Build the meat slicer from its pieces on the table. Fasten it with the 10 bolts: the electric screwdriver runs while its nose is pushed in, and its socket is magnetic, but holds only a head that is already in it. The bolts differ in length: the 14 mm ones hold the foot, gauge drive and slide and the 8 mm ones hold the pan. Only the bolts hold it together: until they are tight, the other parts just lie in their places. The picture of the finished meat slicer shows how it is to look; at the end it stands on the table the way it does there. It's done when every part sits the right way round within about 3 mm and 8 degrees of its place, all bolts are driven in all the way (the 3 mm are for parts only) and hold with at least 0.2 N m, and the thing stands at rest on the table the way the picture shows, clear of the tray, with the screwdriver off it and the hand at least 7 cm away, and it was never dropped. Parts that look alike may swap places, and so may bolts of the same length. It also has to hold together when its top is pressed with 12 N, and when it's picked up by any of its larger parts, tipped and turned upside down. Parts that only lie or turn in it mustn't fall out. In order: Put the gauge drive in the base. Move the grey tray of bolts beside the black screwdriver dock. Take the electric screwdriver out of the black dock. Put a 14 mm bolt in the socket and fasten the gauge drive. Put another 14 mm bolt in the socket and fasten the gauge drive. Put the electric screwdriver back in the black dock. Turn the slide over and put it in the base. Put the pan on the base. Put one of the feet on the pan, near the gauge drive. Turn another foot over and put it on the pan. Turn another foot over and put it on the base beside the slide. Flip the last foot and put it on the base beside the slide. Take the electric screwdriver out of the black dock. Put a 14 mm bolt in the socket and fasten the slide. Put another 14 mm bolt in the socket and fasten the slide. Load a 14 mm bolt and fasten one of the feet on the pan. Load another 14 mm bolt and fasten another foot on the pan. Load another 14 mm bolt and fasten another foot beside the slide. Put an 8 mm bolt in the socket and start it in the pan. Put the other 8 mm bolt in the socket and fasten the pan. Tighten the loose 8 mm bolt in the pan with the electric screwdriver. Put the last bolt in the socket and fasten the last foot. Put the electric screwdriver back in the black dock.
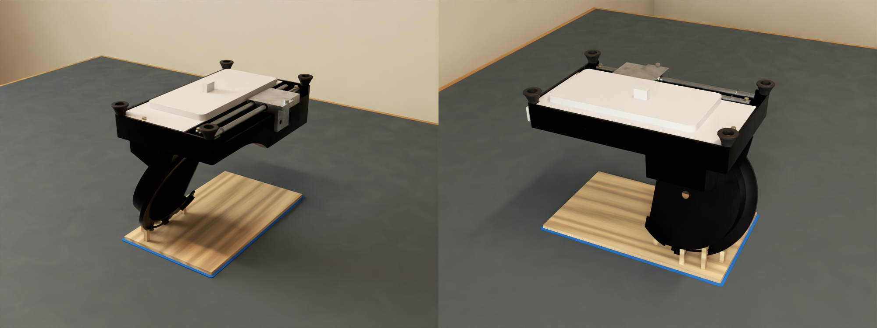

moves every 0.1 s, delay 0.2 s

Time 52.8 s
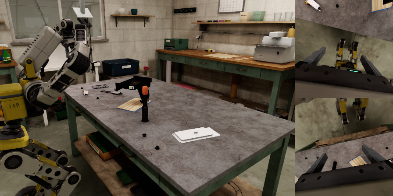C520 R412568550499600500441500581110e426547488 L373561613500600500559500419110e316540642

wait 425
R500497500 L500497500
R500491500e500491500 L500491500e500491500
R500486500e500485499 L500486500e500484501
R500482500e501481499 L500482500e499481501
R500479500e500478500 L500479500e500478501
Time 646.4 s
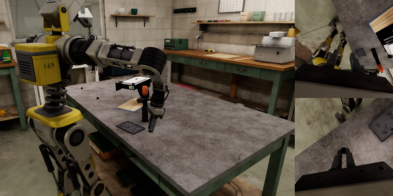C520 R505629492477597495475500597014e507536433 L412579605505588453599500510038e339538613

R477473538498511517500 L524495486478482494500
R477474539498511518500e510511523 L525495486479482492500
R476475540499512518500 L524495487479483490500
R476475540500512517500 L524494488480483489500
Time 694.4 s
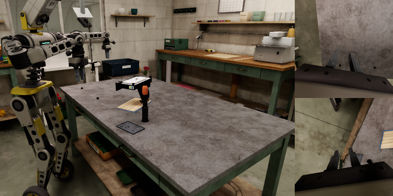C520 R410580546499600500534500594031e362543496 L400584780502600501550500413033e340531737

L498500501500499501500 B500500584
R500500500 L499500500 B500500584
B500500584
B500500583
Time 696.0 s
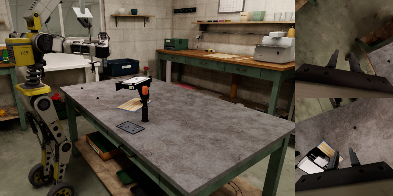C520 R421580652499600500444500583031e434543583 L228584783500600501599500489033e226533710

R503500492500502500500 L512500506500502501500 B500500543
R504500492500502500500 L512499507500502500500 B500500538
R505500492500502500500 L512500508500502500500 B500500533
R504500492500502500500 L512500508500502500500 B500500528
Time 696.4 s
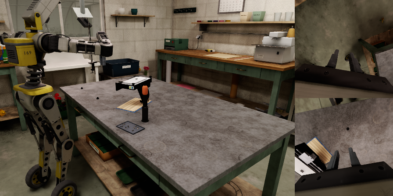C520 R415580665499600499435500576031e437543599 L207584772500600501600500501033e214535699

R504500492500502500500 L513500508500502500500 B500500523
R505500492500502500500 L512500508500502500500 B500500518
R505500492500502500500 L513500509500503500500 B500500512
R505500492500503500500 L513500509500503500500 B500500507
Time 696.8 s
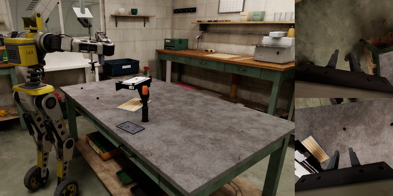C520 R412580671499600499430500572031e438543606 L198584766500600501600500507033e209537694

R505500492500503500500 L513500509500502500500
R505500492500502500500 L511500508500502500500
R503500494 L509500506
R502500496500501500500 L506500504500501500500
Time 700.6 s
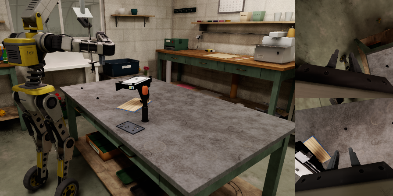C520 R414580668500600500433500574031e439543603 L235594773500600501600500504033e219546703

L543514498
L543513497
L542513496e516507509
L541514494499499499500
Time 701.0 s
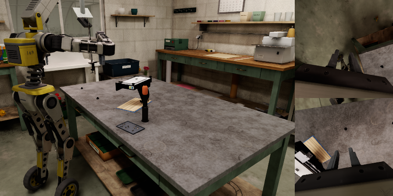C520 R414580668500600500433500574031e439543603 L254600773499600501600500504032e225550707

L542513493
L543514492500500500500
L542514490
L542514489500500500503
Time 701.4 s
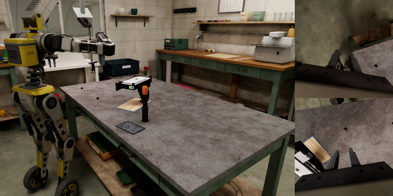C520 R414580668500600500433500574031e439543603 L273606771500600500600500505032e233554710

L542515488
L542516487500500499497
L541515487
L540514486500500500500
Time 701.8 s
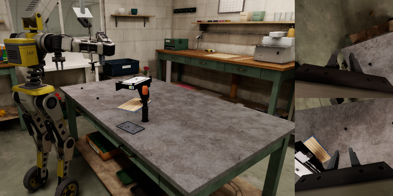C520 R414580668500600500433500574031e439543603 L292612766500600500600500505035e243560713

L539514484e524506502
L538514482
L538513482
L539514481
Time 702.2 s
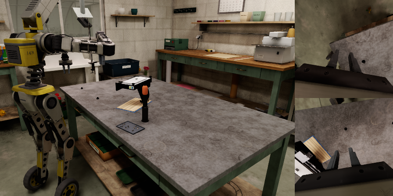C520 R414580668500600500433500574031e439543603 L310619759500600500600500505031e254564714

L539514480
L538515479
L537514479
L536513479
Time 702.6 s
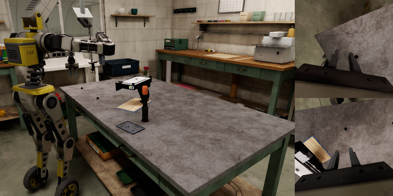C520 R414580668500600500433500574031e439542603 L327625751500600500600500505031e266568713

L531511479
L525509482
L517506488
L511504493
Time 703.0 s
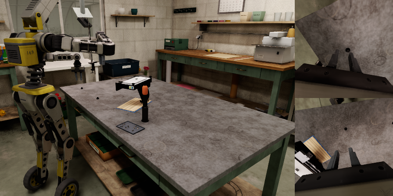C520 R414580668500600500433500574031e439542603 L343631742500600500600500505031e278572710

L505502496e503498501
hold
hold
L500499500499499500500
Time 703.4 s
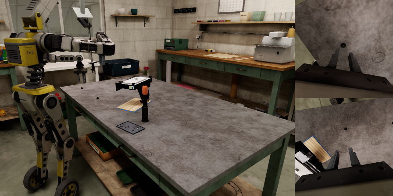C520 R414580668500600500433500574031e439542603 L348633738500600500600500504031e282572709

hold
L500500500500500500500
hold
hold
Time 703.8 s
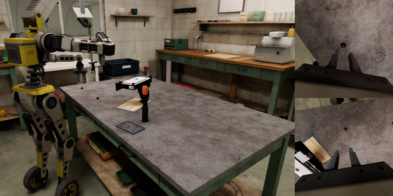C520 R414580668500600500433500574031e439543603 L348633738500600500600500505031e282572710

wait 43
L500502500
L499507501
L499514501
L498520501
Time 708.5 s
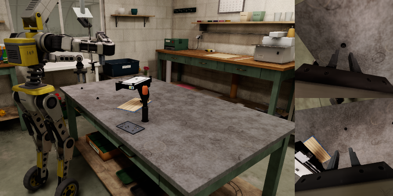C520 R414580668500600500433500574031e439543603 L348634738500600500600500505031e282572709

L498523500
L499522500
L500517500
L500513500
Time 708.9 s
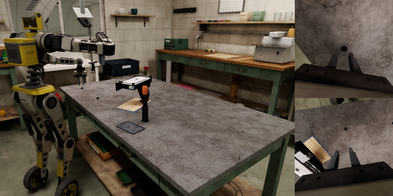C520 R414580668500600500433500574031e439543603 L347642738500600500600500505031e283575708

L501509500500500500495
L501505500
hold
hold
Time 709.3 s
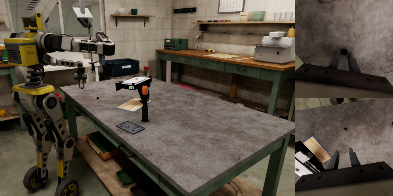C520 R414580668500600500433500574031e439543603 L347648738500600500600500505026e285576706

L499500501500500500484
hold
hold
L500500500
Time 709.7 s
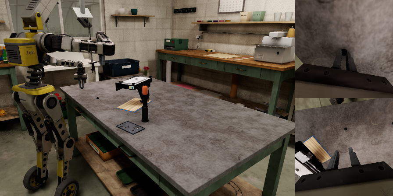C520 R414580668500600500433500574031e439543603 L347648738500600500600500505014e285576706

L500500500500500500493
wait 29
R499500500499501501500 L500499500
R496500501498503503504 L500496500
R492501503495506507500 L500491499499499500500
R487501505492510511500 L501485497497498499500
R481501508490514514500e497500518 L501479494493495499500
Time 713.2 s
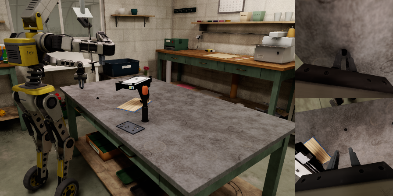C520 R413580669497600498434500575034e439543604 L347647738500600500600500505014e285576706

R478500510489516517500 L502474489488492499500
R476499511490517519500e497503515 L503471484483489497500
R476499512490518521504 L504470481480487496500e497496505
R475498513492518522500 L505468480478486495500
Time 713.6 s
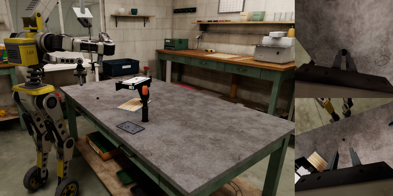C520 R405580672475596486450499587035e438544611 L348638735502599490599500512014e284574708

R475498514494517522500 L506467479477485493500
R475498514495517522500 L505469478477485492500
R476497515496518523500 L505467479478485491500
R478497515498518523500 L506467479479485490500
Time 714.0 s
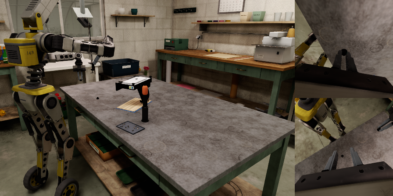C520 R394580677442580486475499597039e436547615 L350624726515590460594499534014e281574709

R479497516500518523500 L508467481480485489500
R478497517501517523500 L508466482480485487500
R479497517503517522500 L508465483481485485500
R480495517504518522500 L508465484482485484500e479518484
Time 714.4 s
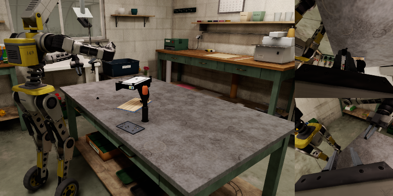C520 R384578684416555503503499600039e435555611 L353609718539570441584499555014e274579707

R480495517506518522500 L508465484483485484500
R482496516507516520500 L507465484484485483500
R485497514506514518500 L506465485485485482500
R490497511505511513500e489523491 L505467488487486482500
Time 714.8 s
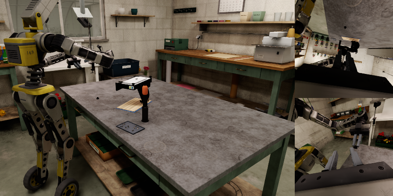C520 R375576692407523529530500596039e433564605 L356594710567541438568499573014e265587700

R494498506504508508500 L505471490489488484500
R497499503502504505500 L504478492492491488500
L502485494495494492500
R500500501 L501492497497497495500
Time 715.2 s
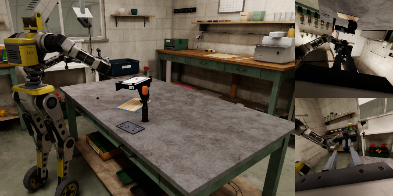C520 R370575697411501546546500589039e429573600 L358579705585509449552500586014e260596688

hold
hold
hold
hold
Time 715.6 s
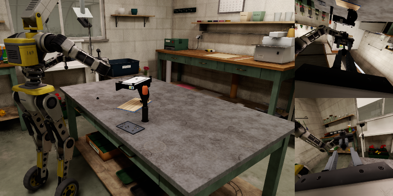C520 R370575697411499546546501589039e428574600 L359575703588500453547500588014e259599683

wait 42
R498500500
R495500502
R491500505
R488500507
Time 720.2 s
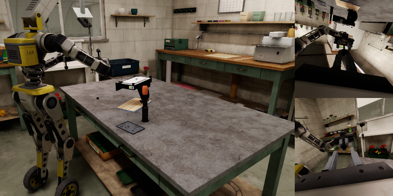C520 R370575697411500546546501589039e428574600 L359575703588500453547500588014e260599684

R486500508
R486500508
R489500507
R491500505
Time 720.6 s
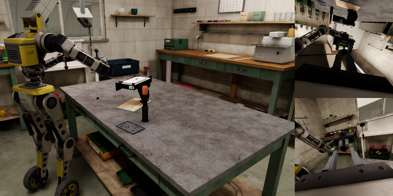C520 R365575700411500546546501589039e427575604 L359575703588500453547500588014e260599684

R493500503500500500494
R496500502
hold
hold
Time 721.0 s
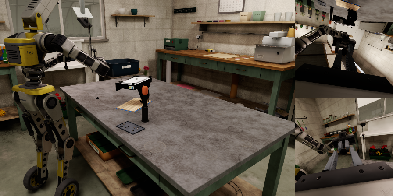C520 R361575702411500546546501589033e426577607 L359575703588500453547500588014e260599684

R500500500500500500480
hold
hold
R500500500500500500490
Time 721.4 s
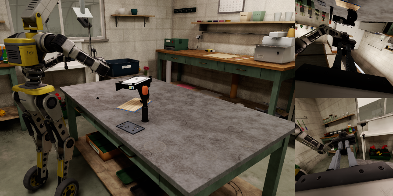C520 R360575703411500546546501589022e426577607 L359575703588500453547500588014e260599684

R500500500500500500490
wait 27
L500500500500500500515
L500500500500500500510
hold
hold
L500500500500500500506
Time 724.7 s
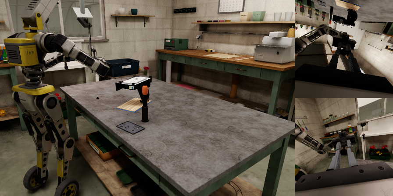C520 R360575703411500546546501589022e426577607 L359575703588500453547500588024e260599683

L498500501
L495500502
L490500506
R502500499 L484500510
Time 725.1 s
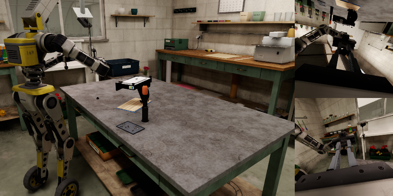C520 R360575703411500546546501589022e426577607 L359575703588500453547500588030e259599684

R505501498500500499500 L477501512502502502500
R509502496499499498500 L473502511504506506500
R517503493497496494500 L472503509507511512500
R527504490496493490500 L472504507511515516500
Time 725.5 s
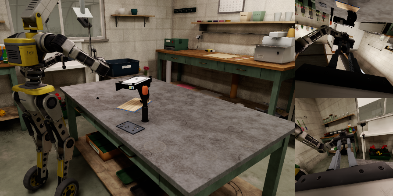C520 R361575702411500546546501589022e426576606 L352575707588502452548500588030e255597685

R536507487494490486500 L472505507514517517500
R543509485493488484500 L473505508516518518500
R545509484494487482500 L473504508518519518500
R545509483495487482500 L472503508519519516500e498463528
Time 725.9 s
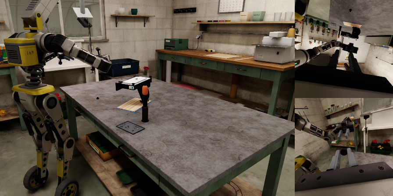C520 R372577698408515537537500593022e430569606 L339577711573528438565499576030e251587697

R546509484496488481500 L472503509519519514500e491458526
R546509485497488481500 L472503510520518513500e490456523
R547508486497487481500 L472503511521518512500e489459517
R548508486498487481500 L472503512522519510500e489461513
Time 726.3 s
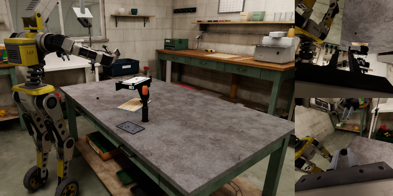C520 R393581691411542518519500598022e434560609 L327579714543561434584499554030e250571710

R547508485499487480500 L473503513523519508500e488463509
R547508485500487480500 L475502514524518507500e485465505
R547509485501487481500 L475500515524518505500e483466501
R548509485502487481500 L476500515524519503500e480471497
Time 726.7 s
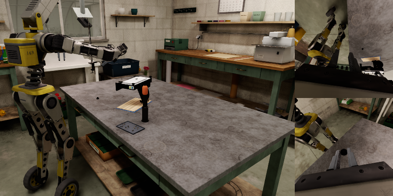C520 R414584684425566501500500600022e435552615 L314580720515586451596499528030e245554716

R549507485503487480500 L478500514523518501500
R550507485504487481500 L480499513521516500500
R550507487505487481500 L485499510516512500500
R549508488505487481500 L491499506510508500500
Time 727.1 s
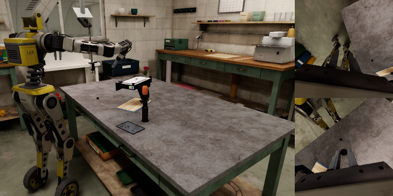C520 R435588677448585491481499598022e436546616 L304580726501599483600499500030e236542714

R550507488506487481500 L496500503
R550506489507487482500 L499500501
R548506490508488483500
R543506492508489485500e504495483
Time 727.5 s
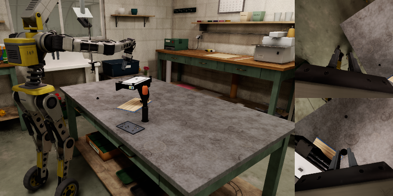C520 R457591672475596490463499593022e437543613 L299580729500600500599500486030e231541712

R531504494506491489500 Le499498500
R519501496504495493500
R509501498502498496500
hold
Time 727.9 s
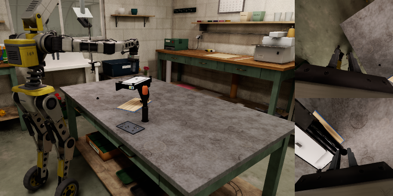C520 R475593668497600499448499586022e439541607 L299580729500600500599500487030e231541712

hold
hold
hold
hold
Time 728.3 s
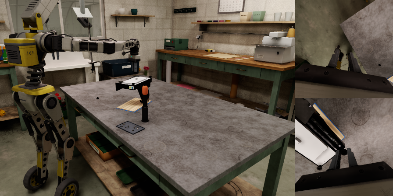C520 R477593667500600501447500585022e439540606 L299580729500600500599500487030e231540712

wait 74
R500501500
R501504499
R502509499
R502512500
R501512500
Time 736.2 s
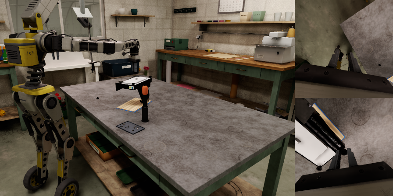C520 R477594667500600501447500585022e439541606 L299580729500600500599500487030e231540712

R501508500
R501505500
R500504500
R500503499
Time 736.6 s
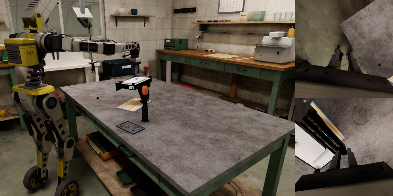C520 R478599667500600501447500585022e439542606 L299580729500600500599500487030e231540712

R500502499
R500502500
hold
hold
hold
